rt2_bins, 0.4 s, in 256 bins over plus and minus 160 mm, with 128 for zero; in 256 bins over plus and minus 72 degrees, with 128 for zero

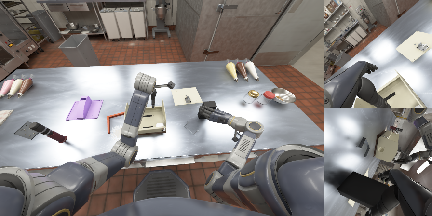R 477 -335 111, 92 -1 -39, 1 100 0, 96, tips 15 -11 123, 21 104 125, 4 104 125, -12 105 121, -28 103 103. L 531 15 199, 0 0 -100, -100 0 0, 96, tips 15 12 123, 21 -106 124, 4 -106 125, -13 -107 122, -28 -104 102. Base. Camera 106 -7 672, 59 -4 -80, -7 -100 0

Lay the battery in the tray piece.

0 137 127 103 128 128 128 0 128 128 128 128 128 128 128 128 128 128 128 128 128 128 128 128 128 128 128 128 128 0 128 128 128 128 128 128 128 128 128 128 128 128 128 128 128 128 128 128
